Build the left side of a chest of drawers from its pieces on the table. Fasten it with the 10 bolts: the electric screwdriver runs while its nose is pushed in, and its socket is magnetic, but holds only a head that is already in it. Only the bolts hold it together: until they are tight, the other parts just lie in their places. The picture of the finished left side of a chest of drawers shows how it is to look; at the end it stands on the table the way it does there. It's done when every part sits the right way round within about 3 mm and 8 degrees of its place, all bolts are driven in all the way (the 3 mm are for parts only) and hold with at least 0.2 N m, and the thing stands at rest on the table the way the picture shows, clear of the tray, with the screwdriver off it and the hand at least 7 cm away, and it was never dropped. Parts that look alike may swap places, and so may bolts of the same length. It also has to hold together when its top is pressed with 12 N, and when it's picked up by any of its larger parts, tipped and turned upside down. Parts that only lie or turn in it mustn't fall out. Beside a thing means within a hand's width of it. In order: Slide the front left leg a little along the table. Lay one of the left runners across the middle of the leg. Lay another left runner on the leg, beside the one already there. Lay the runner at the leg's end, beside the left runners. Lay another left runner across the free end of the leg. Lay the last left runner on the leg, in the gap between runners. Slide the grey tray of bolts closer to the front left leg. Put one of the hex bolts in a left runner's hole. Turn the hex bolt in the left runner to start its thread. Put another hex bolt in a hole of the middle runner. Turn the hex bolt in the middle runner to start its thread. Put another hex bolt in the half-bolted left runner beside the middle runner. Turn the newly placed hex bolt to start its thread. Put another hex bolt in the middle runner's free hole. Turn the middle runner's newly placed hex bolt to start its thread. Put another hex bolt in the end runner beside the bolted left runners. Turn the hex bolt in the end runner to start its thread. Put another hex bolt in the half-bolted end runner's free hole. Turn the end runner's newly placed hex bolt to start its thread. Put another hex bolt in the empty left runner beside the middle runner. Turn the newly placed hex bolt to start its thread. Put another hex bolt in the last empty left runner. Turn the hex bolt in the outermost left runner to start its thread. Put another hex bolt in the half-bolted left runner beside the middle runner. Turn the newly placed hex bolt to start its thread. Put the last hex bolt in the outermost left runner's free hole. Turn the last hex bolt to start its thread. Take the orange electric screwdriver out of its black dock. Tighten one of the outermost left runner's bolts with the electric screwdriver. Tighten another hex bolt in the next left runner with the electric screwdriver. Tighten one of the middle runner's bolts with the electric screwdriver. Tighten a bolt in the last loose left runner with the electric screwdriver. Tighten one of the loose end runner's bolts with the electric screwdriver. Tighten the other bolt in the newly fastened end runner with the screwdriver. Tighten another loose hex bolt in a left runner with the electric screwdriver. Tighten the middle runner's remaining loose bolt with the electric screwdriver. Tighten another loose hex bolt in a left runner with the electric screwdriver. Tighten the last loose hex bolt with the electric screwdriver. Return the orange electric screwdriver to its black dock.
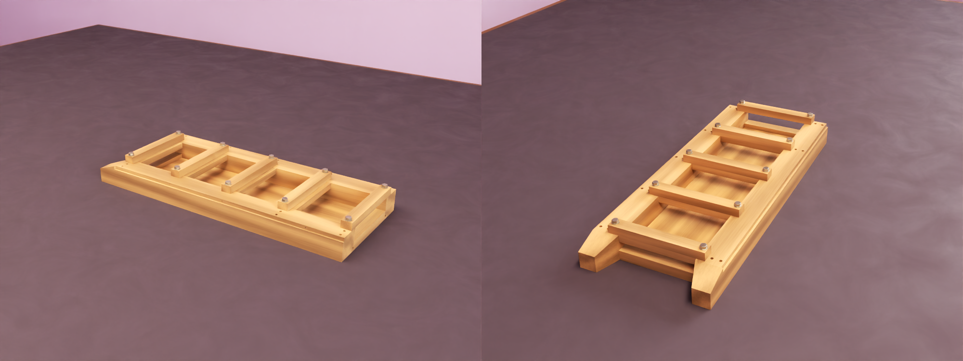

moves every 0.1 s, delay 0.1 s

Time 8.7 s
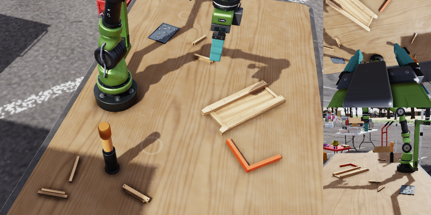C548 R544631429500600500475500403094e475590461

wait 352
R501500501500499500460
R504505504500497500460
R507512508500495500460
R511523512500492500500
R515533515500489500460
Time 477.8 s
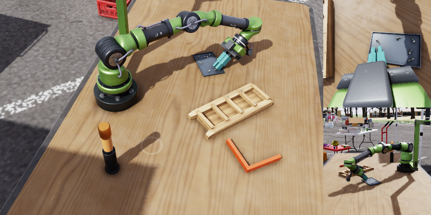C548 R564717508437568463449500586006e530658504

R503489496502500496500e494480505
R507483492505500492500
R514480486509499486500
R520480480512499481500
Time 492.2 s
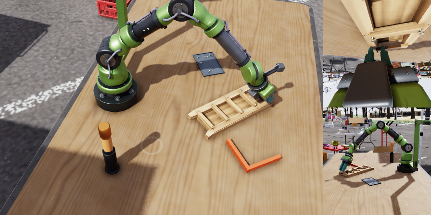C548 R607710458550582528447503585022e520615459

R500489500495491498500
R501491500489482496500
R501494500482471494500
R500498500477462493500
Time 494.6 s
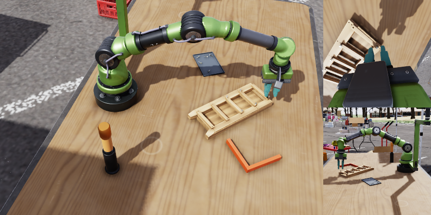C548 R609706459506600505599494513022e530631453

R501501501494455503500
R501501501496466502500
R500502500498478502500
R499502500499490501500
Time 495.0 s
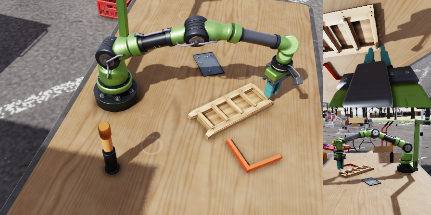C548 R609707459500600500579500561022e532636455

hold
hold
R500500499500500500500
hold
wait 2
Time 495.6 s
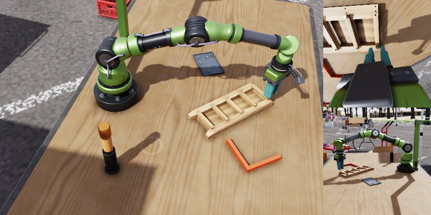C548 R609707459500600500577500563022e532636455

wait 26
R501503500
R502506501
R501506501
R500505500
R500504500
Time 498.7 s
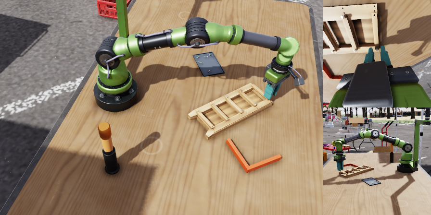C548 R609709459500600500577500563022e533637455

R500503501
hold
R499501500
R499501500500500500494
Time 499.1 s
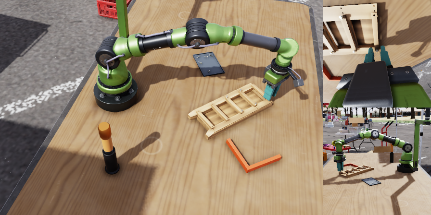C548 R609710459500600500577500563022e533637455

R500500500
hold
hold
R500500500500500500494
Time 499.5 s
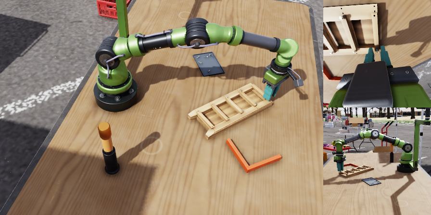C548 R609710459500600500577500563016e533637455

hold
R500500499500500500497
hold
R500500500500500500497
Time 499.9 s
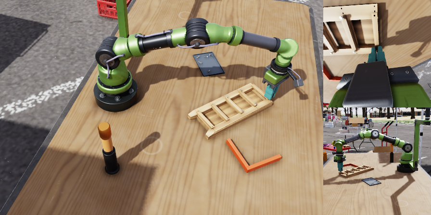C548 R609710459500600500577500563007e533637455

hold
hold
R500501500500500500504
R501502500
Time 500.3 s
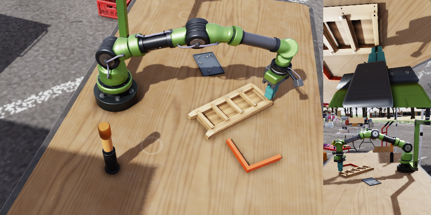C548 R609710459500600500577500563006e533637455

hold
R500502501500502500500
R500503501500518499500
R500503500500536500500
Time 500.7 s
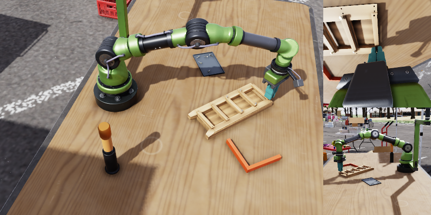C548 R609710459500600500580500560006e533637456

R500503500500545500500
R500502500500548500500
R500502500500548500500
R500502500500548501500
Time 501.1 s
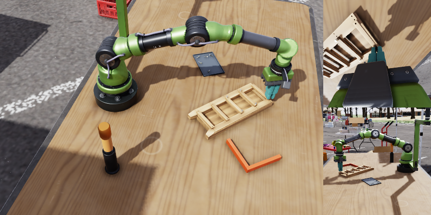C548 R609710459500600500600500497006e533636458

R500502501500549501500
R500502501500549500500
R500502501500548500500
R500502501501548500500
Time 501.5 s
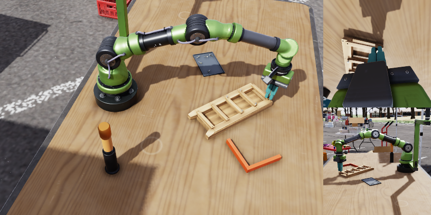C548 R609711459500600500573500431006e533636460

R500502501501548500500
R500501501500548500500
R500501501500548500500
R500502501500548500500
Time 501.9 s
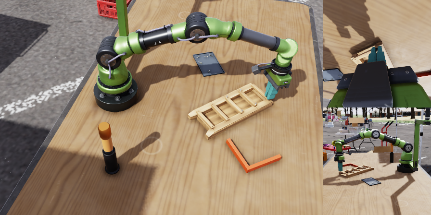C548 R609711459500600500509500400006e533636463

R500502501501548500500
R500502501501547500500
R500502501500547500500
R500502501500548500500
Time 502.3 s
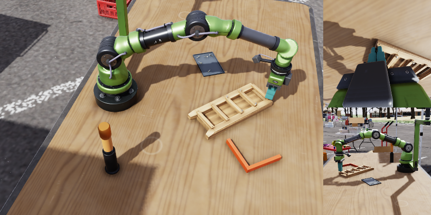C548 R609711459500600500441500419006e533636465

R500502501501548500500
R500502501501547500500
R500502501500547500500
R500502501500548500500
